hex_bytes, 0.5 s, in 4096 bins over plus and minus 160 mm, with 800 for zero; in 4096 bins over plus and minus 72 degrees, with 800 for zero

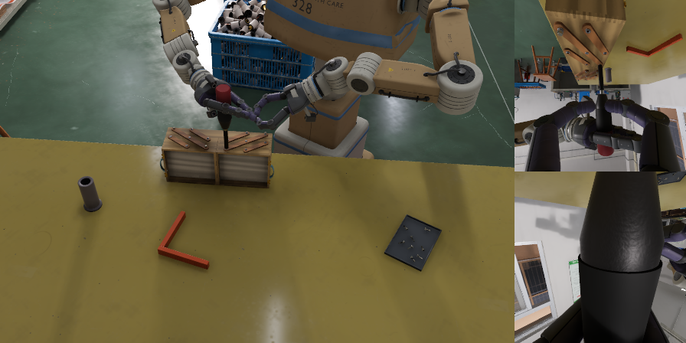R -36 737 927, 56 4 -83, 83 -5 56, 0, tips 0 24 143, 0 31 158. L 2 800 1005, -86 50 -9, 10 0 -99, 12, tips 0 14 130, 0 -14 131. Base. Camera 1781, 1 70 71, 100 -1 0

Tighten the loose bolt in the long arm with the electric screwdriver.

74F8187E87FD7E47C9FFF80080D7F38008008007F9808807800800800E83800800800800800800800800800
